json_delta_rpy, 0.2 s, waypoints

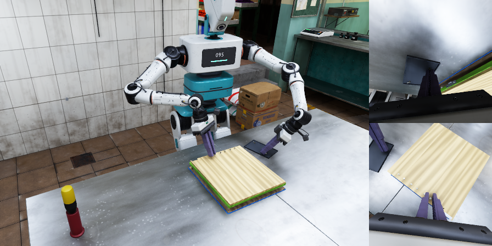R 480 -195 826, 32 21 -92, 56 -83 0, 12. L 503 94 780, -34 -42 -84, 77 -64 0, 2. Base. Camera 1407 -735 1555, -81 35 -47, 39 92 2

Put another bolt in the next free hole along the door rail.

{"right": {"position": {"x": 0.8, "y": 1.8, "z": 16.0}, "rotation": {"roll": -0.2, "pitch": 0.3, "yaw": 0.2}}, "left": {"position": {"x": 0.0, "y": 0.0, "z": 6.0}, "rotation": {"roll": 0.0, "pitch": 0.1, "yaw": -0.5}, "grip": 0.03}}
